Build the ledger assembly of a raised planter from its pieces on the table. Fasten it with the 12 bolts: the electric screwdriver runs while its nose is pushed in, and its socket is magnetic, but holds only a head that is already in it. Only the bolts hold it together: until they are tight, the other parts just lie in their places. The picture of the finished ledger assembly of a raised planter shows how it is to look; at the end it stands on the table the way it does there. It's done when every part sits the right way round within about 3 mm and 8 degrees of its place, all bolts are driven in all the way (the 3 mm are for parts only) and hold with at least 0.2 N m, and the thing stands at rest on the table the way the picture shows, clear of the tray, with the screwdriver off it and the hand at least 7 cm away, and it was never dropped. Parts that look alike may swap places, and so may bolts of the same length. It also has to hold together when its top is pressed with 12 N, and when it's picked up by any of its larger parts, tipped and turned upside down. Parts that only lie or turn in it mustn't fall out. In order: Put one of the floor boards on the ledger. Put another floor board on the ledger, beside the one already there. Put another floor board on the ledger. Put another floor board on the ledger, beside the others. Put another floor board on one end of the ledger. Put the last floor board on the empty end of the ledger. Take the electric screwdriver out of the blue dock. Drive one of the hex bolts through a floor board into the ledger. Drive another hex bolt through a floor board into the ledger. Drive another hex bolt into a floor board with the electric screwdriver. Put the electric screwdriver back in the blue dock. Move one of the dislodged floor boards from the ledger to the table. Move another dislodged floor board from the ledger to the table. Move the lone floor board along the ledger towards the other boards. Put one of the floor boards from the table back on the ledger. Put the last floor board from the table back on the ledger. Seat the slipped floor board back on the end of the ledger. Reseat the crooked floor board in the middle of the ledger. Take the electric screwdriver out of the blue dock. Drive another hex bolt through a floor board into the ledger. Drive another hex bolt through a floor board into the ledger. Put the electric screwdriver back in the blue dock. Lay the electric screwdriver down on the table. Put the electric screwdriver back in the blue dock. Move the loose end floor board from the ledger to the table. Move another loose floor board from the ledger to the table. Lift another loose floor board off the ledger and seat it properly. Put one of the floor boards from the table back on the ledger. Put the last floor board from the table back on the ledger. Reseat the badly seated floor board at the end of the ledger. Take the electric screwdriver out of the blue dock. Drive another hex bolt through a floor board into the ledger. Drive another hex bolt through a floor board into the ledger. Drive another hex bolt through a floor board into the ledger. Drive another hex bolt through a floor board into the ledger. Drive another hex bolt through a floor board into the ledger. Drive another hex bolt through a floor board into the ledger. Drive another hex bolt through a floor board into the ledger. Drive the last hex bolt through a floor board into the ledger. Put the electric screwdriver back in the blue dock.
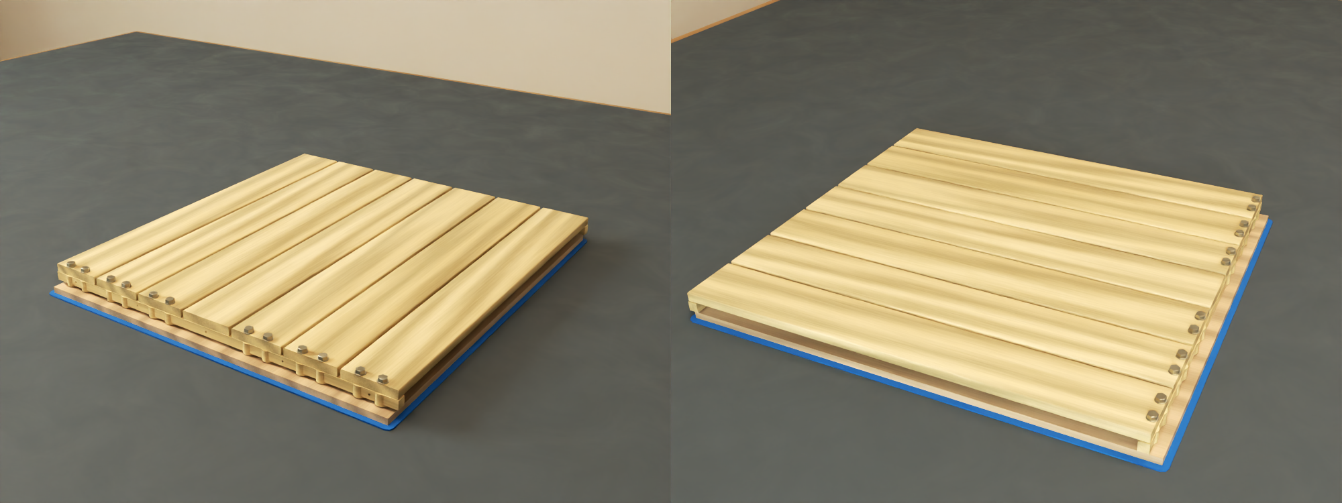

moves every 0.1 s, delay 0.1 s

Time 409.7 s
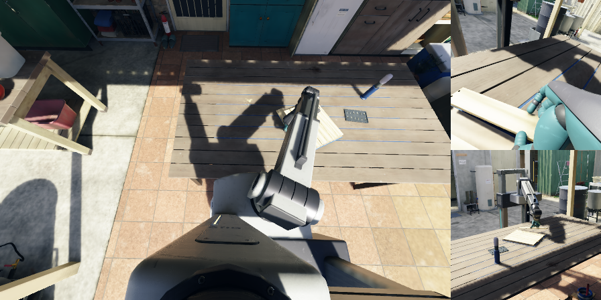C569 R605710367528592472410514459014t516522606i517569605m507533570r492529564l483531557e605654375

hold
hold
hold
hold
hold
hold
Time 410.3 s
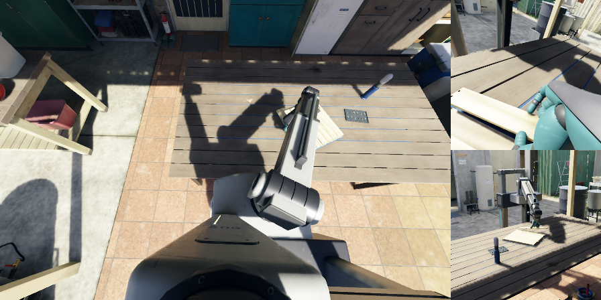C569 R606710367528592472410514459014t516522606i517569605m507533570r492529564l483531557e605654375

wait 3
R500499501
R500493500
R501488500499500500500
R503494501497500499500
R505504502495500498500
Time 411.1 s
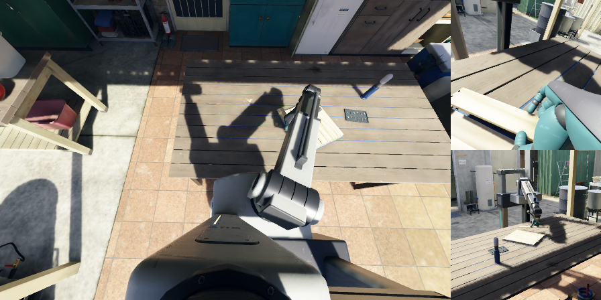C569 R606707367528591470410514458014t516522606i517569605m507533570r492529564l483531557e605652376

R503513502496499499500
R501518501
R500517500t499509497
R500514500
R500508501
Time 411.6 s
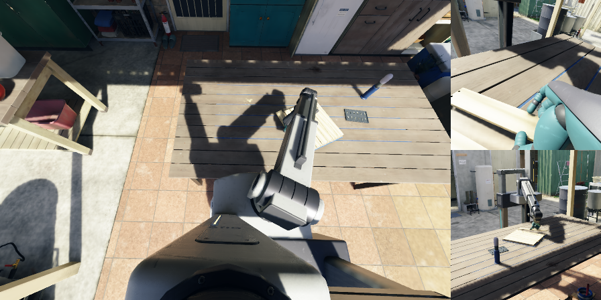C569 R607715367529590467411513457014t516522606i517569605m507533570r492529564l483531557e605660378

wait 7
Ri502489495
hold
hold
Rt501509496
hold
hold
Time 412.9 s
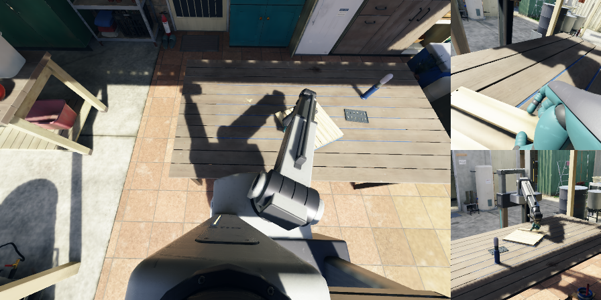C569 R607716367529590467411513457014t516522606i517569605m507533570r492529564l483531557e605660378

hold
R500500501500501498500
R500500500502501492500
R500500500505500487500
R500500500506500485500
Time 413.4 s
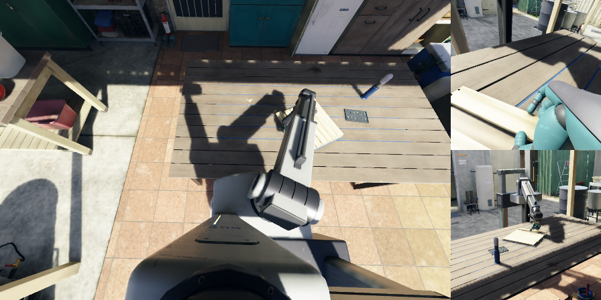C569 R607716367536588469412521458014t517522606i517569605m507533570r492529564l483531557e601658376

R500501500506501485500
R499501500506501485500
R499501499506500485500
R499502500506500485500
R498502500506501485500
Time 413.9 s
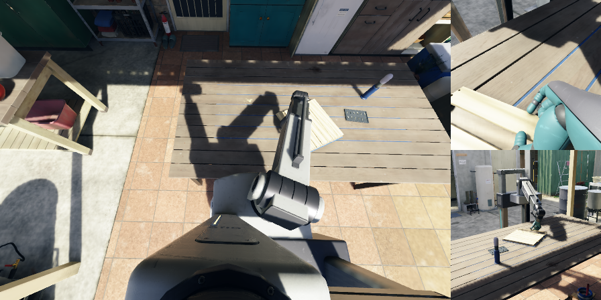C569 R608716367560577478422550463014t517522606i517569605m507533570r492529564l483531557e590656370

R498502499506501485500t499509496
R498502499506500485500
R498502500506500485500
R499502500505500487500
R501503500503500493500
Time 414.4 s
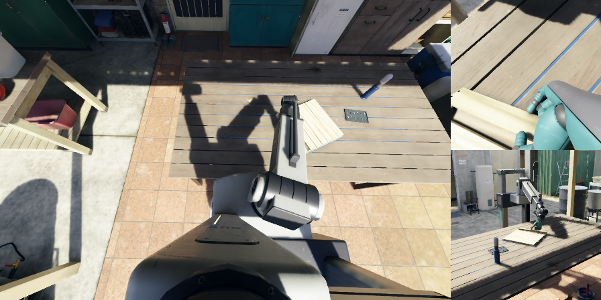C569 R608716367580559485440575472014t516522606i518569605m507533570r492529564l483531557e578658364

R503505501
R504506501
R504505501500499500500t500506498i501493497
R505505501500498503500t500501499i500498499
R506504501501496507500t500499500i500501500r500500499
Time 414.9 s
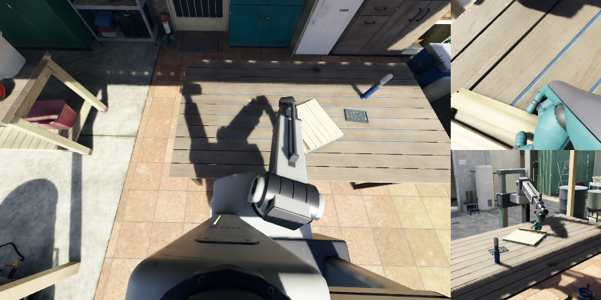C569 R606718364578561486438574473014t516522606i518569605m507533570r492529564l483531557e577659361

R506502501501495509500r500500499
R505500501501495510500t500498501i500501500r499500500
R503499502501495511500i500502500r499500500
R503499502501495512500t499496502i499504500r500500501
R503499502500496513500t499494501i498509499m500501506r500500503l500500505
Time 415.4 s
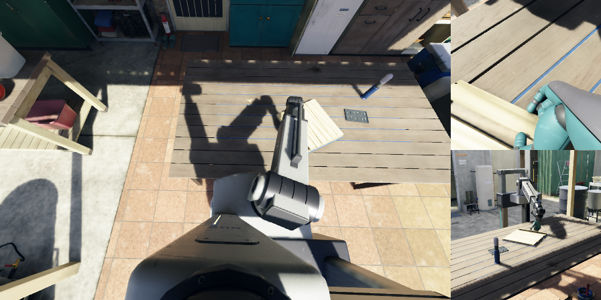C569 R610717368566575494428561467017t516520607i518571605m507533570r492529564l483531557e588655362

R503500501499497513500t500497500i499508500m500501511
R503501501498498514500i499505500m500502511r499501509l500501509
R503501502498498515500t501502499i500501501m499502510l500501506
R503501502498498514500i500499500m499502506r499501504l500500503
R503501501497498514500i500499500m500502504r500501503l500501502
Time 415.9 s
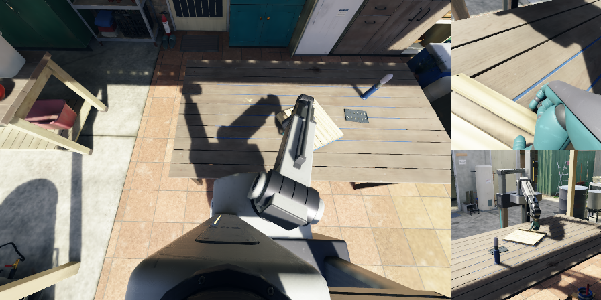C568 R610718369544589495416539462025t516517607i516579605m506535583r492530574l482531565e601655365

R501502501496499513500m500501502r500501503l500501502
R500502501495500512500
R500503500494501511500m500500501r500501502l500500504
R499503499495500510500
R496502499496500508500l500500503
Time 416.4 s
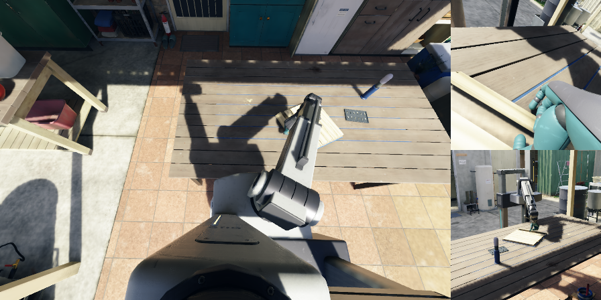C569 R610719368523596488410516459025t516517606i516579605m506536586r492531577l482532569e610659370

R494503498497500505500
R494503498499500502500t499500500
R493502497501500499500
R493500497502500494500
R494497498503500491500
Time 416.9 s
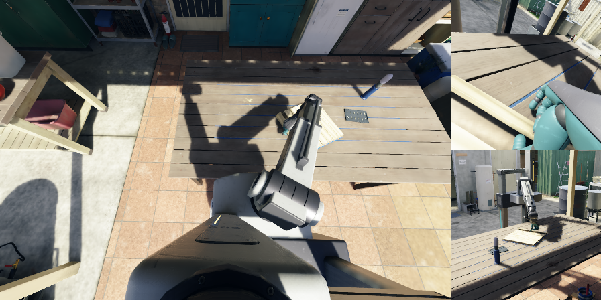C568 R607720367520597486410513458025t516517607i516579605m506536587r492532578l482532570e607659368

R495495498504500492500
R494495498503500494500
R492496497
R490497496
R488498495
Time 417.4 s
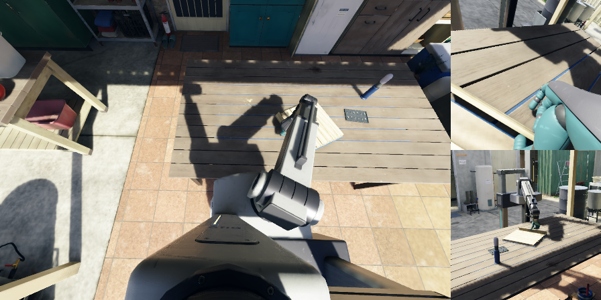C568 R603717365531595491412524459025t516517607i516579605m506536587r492532578l482532570e600655364

R486499495
R485500494499500502500
R489500495497501504500
R498498499492501504500
R506497503487502504500
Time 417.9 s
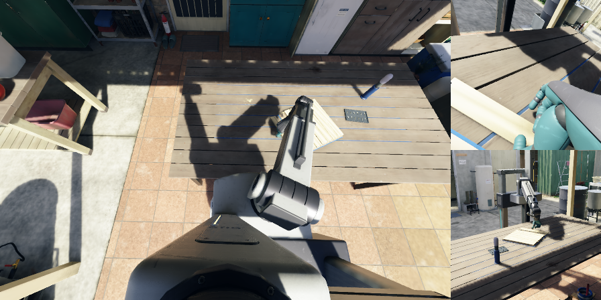C568 R597717362527595488411520459025t516517607i516579605m506536587r492532578l482532570e597656363

R510497505486502504500
R509497504487501504500
R505498502492501502500
hold
hold
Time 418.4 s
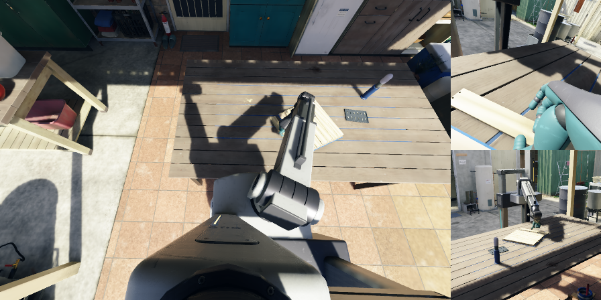C569 R600715363522592469409507459025t516517607i516579605m506536587r492532578l482532570e602659372

hold
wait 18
R500501501
R500505501
R500509502501500499500
R500511502
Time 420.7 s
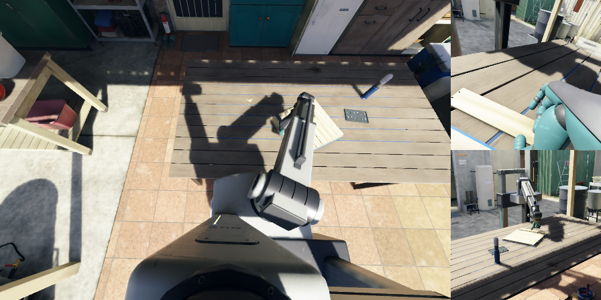C568 R600717363522592469409508459025t516517607i516579605m506536587r492532578l482532570e602661372

R500511502501499498500
R500509502
R499506501
R499505501
R499504501
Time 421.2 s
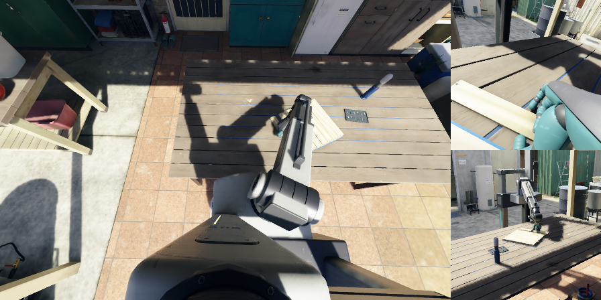C569 R600721363524592470410510458025t516517607i516578605m506536587r492532578l482532570e601664373

R500503501
hold
hold
Ri499502501
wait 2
Ri499502502
hold
Rt500501500i499501502
Rt501504498i500497501
R501503501i500496500
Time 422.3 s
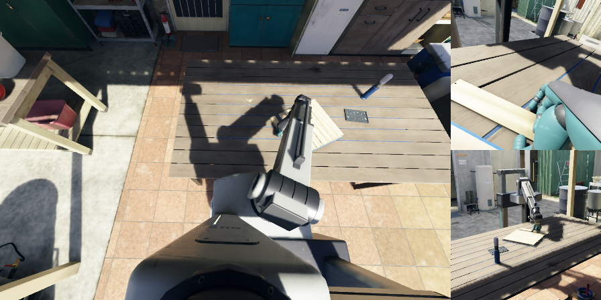C568 R599721364524592470410510458023t516518606i517577605m506536587r492532578l482532570e601665373

Rt501504498i500495500
Rt501504499
Rt500499500i500496501
Ri500496501
Rt500503499i500498500
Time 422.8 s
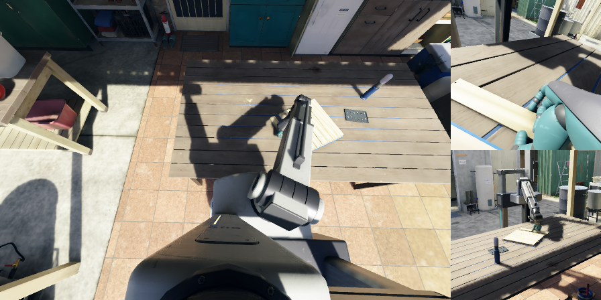C568 R599722364524592470410510458018t517521605i517572605m506536587r492532578l482532570e601665373

Rt500507498i500496499m500499496r500499496l501500497
Rt501510497i501493497m500498496l502499496
Ri501493498m500498496r500499496
R501502501t501509497i501492498m500498496r500499496l502499496
Rm500498496r500499496l501499496
R500503500m500499496r500499496l501499496
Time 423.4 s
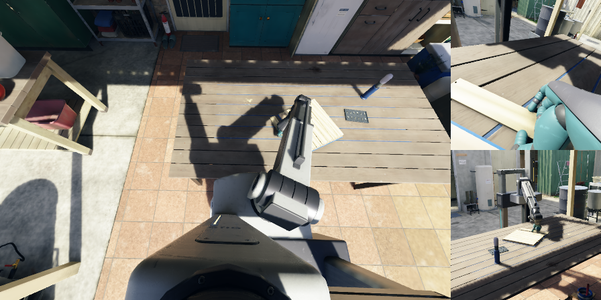C568 R599722364524592470410510458015t517523604i517572604m506534581r492530573l483531565e601665373

Rm500499496r500499496l501499496
Rm500499496r500499496l501500497
Rm500499496r500499496
Rm500499496r500499496l500501498
Rm500500496r500499496
Rt500509497r500500496l500501498
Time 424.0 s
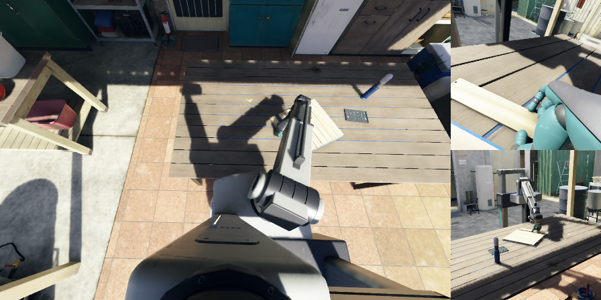C568 R599722364524592470410510458014t517523604i517572604m507532572r492528565l483531557e601665373

Rm500500497
R501500500m500501498
R501497500r499501498
R500494500
R500492500t501509497
R499488500i502492497
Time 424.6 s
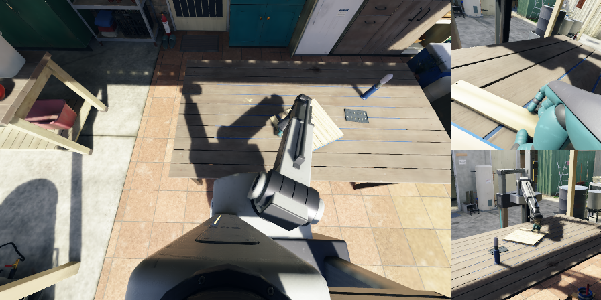C569 R599719363524592470410510458013t517524604i517572605m507533570r492529564l483531557e601663373

R500486500
R500485501i501491497
R501485501
R501490501
hold
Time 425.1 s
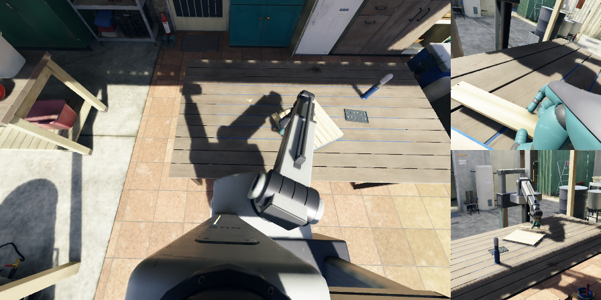C569 R599712363524592470410510458013t517524604i517572605m507533570r492529564l483531557e601656372

hold
hold
hold
hold
hold
hold
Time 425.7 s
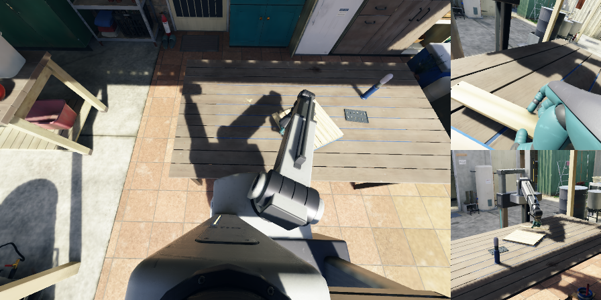C569 R600712363524592470410510458013t517524604i517572605m507533570r492529564l483531557e601656372

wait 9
Rt500508497
R500499501
R503492502
R508485505500500499500
R518486508499501497500
R526492511498501495500
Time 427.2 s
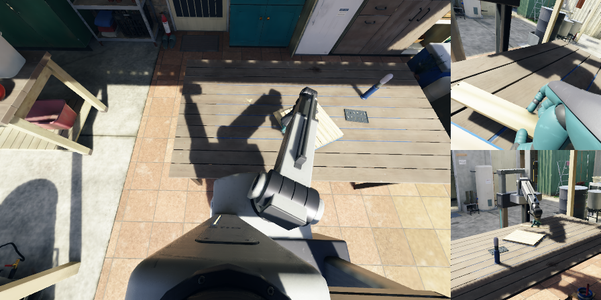C569 R604707365526592470410512459013t517524604i517572605m507533570r492529564l483531557e604652374

R528502514498500495500i502490496
R525512514498500496500t499508498
R516517509499500497500
R507516504
R502509501500500499500
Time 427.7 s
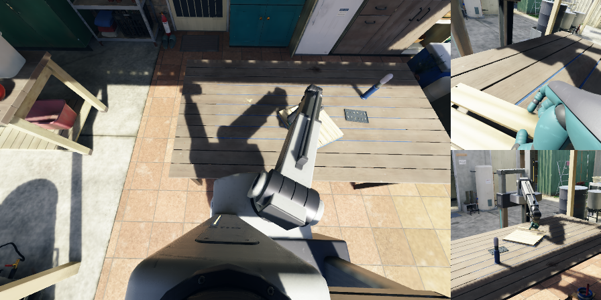C569 R614713370531589467410516459013t516524605i518571605m507533570r492529564l483531557e611657381

Ri501491496
Rt501509497
hold
hold
hold
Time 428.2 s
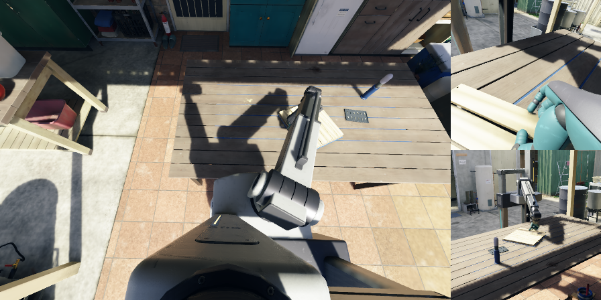C569 R614713370532589467410517459013t517524605i517571605m507533570r492529564l483531557e611658381

hold
hold
hold
hold
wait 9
R499502500500500499500
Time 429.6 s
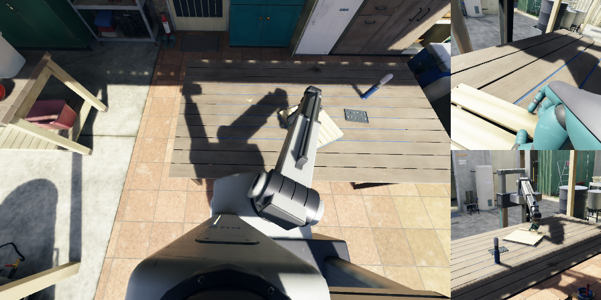C569 R614713370532589467410517459013t517524605i517571605m507533570r492529564l483531557e611658381

R499503499500501498500
R499503499501501498500
R500503500
R500503500
R500503500
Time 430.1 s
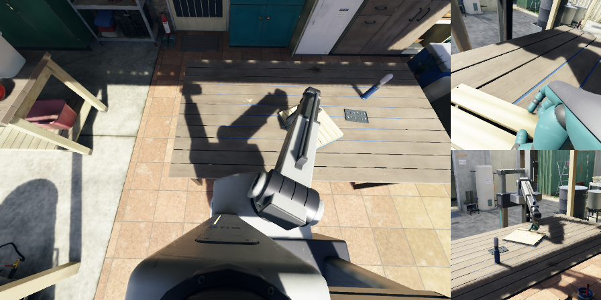C569 R614715370533589468411519460013t517524605i517571605m507533570r492529564l483531557e610659380

R500503500
R500502500
R499502501
R499502501
hold
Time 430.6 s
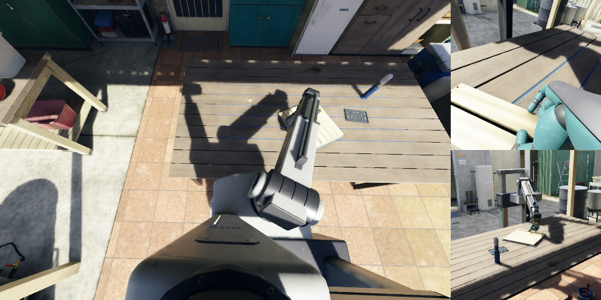C569 R614717370533589468411519460013t517524605i517571605m507533570r492529564l483531557e610660380

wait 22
Rt501506498i501494497r500500499
Rt500502499i500498499
Rt500499500i500501500r499500500
Rr499500500
Rt500498500i500502500r500500499
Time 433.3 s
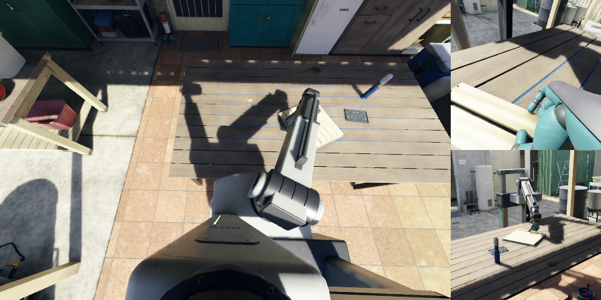C569 R614717370533589468411519460014t517523605i517572605m507533570r491529565l483531557e610660380

Rt500497501i500503500m500500503r500500502l500500502
Rt499495501i499506500m500501508r500500505
Rt499496501m500502509r500501510l499500509
Rm500502509r500502509l499501507
Rm500502508r500502507l499501507
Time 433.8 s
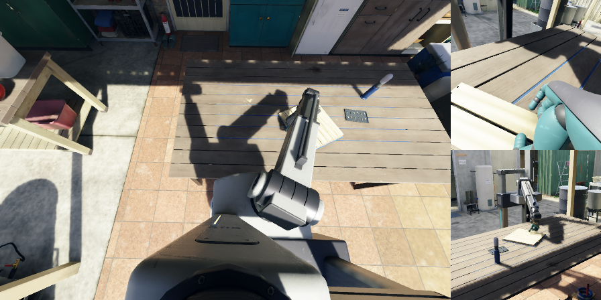C569 R614717370533589468411519460023t516518606i516578605m507535581r492530574l482531564e610660380

Rm500502507r500501504l500501506
Rr500501503l500501505
Rl500501504
R500496501
R500491501
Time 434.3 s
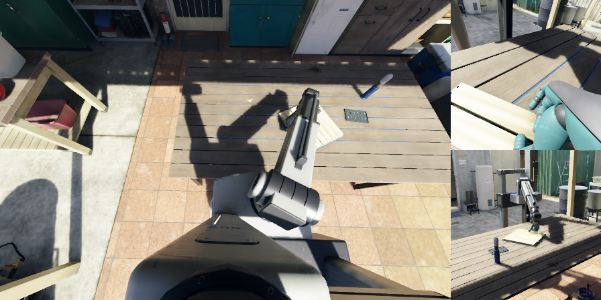C569 R614716370533589468411519460024t516518606i516578605m507536586r492531578l482532570e610660380

R500487501m500500501
R501486500
R501491500
hold
hold
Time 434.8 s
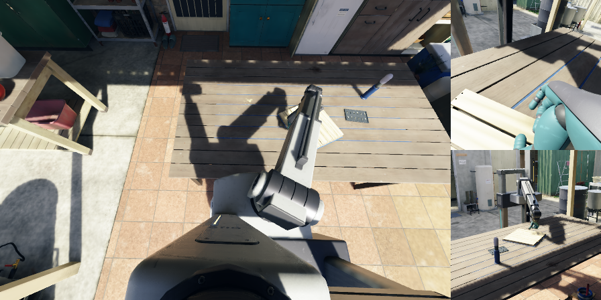C569 R614711370533589468411519460024t516518606i516578605m507536587r492532578l482533570e610655379

R500500501
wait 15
R500499498501502500500t500502499i500498500
R502497492502506502500t501504498i501496500
R503496487504511504500t501504498i501496500
R503496484506514505500t501504499i500496501
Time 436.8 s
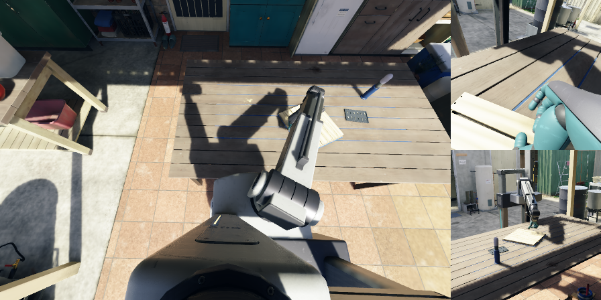C569 R615710367528591468407518469019t517522605i517575605m507536587r492532578l482533570e613654374

R503497484507515505500t501505499i500496500
R503499484507516505500i500495501
R504501484508516504500i501495500
R504501483508516503500t500502500i501495500
R503500482508516503500i501495499
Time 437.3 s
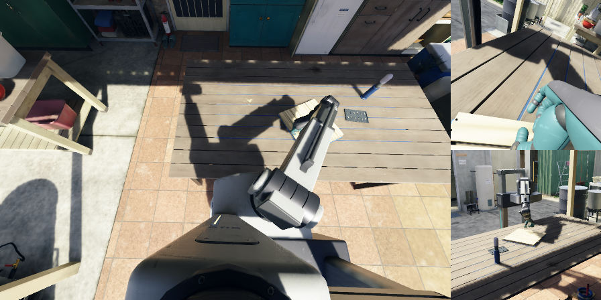C568 R616710358512596476401512499010t517527604i518568606m507536587r492532578l482533570e622651355

R503499482508516503500t500502500i500495499
R502500483508515502500t500503500i500495499
R501502484508515501500t500503500i500495499
R501503485508516501500t500503500i501495499
R501504484509516500500t500503500i501496499
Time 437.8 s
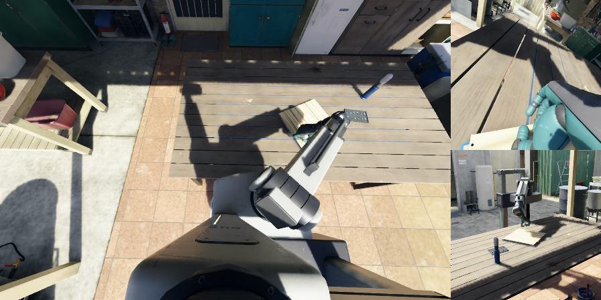C568 R616710349503599489405506530003t517531604i519561604m507536587r492532578l482533570e625651334

R501504483509516500500t500503500i501496499
R501505483508516499500t500503500i500496499
R501507485507514499500t500504500i500496499
R501510488506511499500t500504500i500496499
R501511491503507499500t500504500i500497499
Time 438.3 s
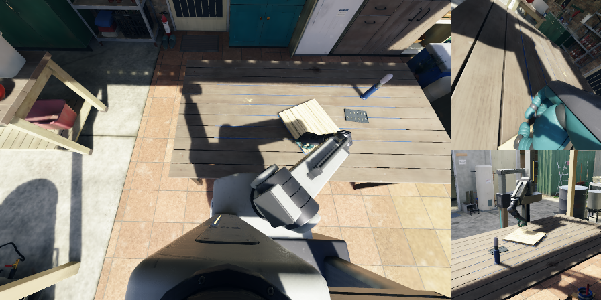C568 R617714340502600504418500557000t517537604i520554602m507536587r492532578l482533570e622654314

R500506495501503499500t500504500i500498500
Rt500504500
R500500501i500499500
R500500501500500500500t500503500
Rt500503500
hold
Rt500499499
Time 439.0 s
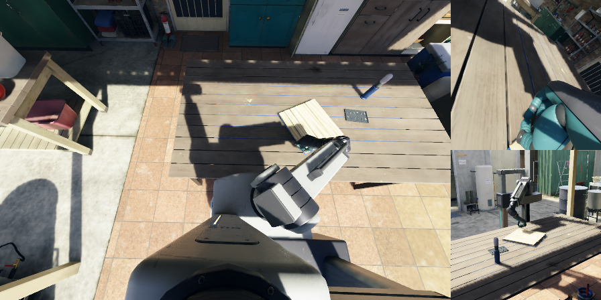C568 R617715339503600504418500558000t517541604i520553603m507536587r492531578l482533570e622655312

Rt501501497i501497498m500500499r500499498l501500499
Rt501504496i501494497m500498496r500499496l501499497
Rt501507495i501493495l501499496
Rt501507496i501493496m500498496r500499496l502499496
Rt501508496i501494496m500498496r500499496l502500496
R500501501m500498496r500499496l501500496
R501504500m500499496r500499496l501499496
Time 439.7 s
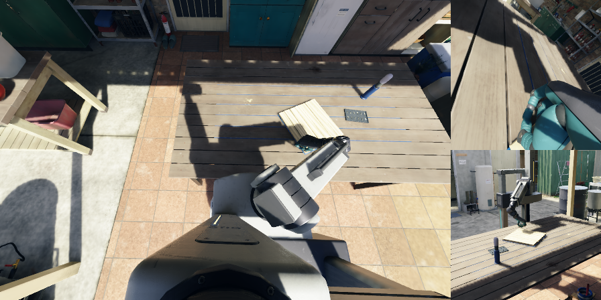C568 R617715339503600504418500558000t517541603i521551601m507533581r492530573l484531564e622655312

R501506500m500499496r500499496l500499496
R501506500m500499496r500499496l500500496
R501507500m500499496r500499496l500500497
R501507500500499500500m500499496r500499496l500500498
R501506500m500500496r500500496l500500498
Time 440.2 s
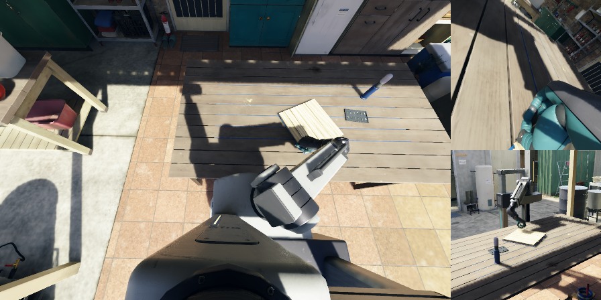C568 R618719339503600505418500557000t517542603i520551602m507532575r492528567l483531558e622658312

R503504501
R505504502m500500497r500500497
R506504502m500501498r500501497l501500500
R506504502m500501498
hold
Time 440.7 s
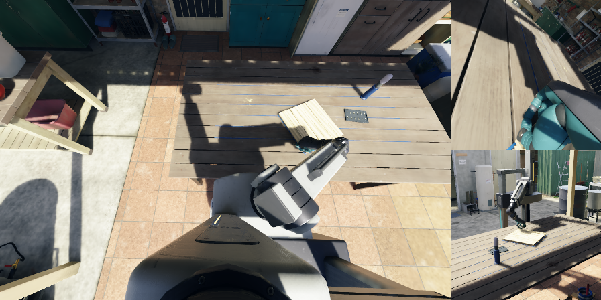C569 R616720336504600504419501558000t518543603i520552602m507532571r492529564l483531556e621659309

hold
R500503501
R499500500
R499496500
R500492500
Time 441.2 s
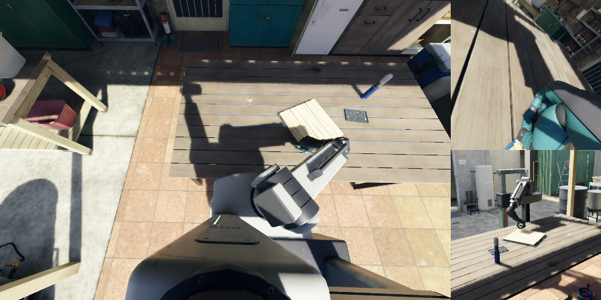C569 R616720335504600504419500558000t517543602i520550601m507533570r492529563l484531556e620658308

R501490501
R501492501
R500496501
hold
hold
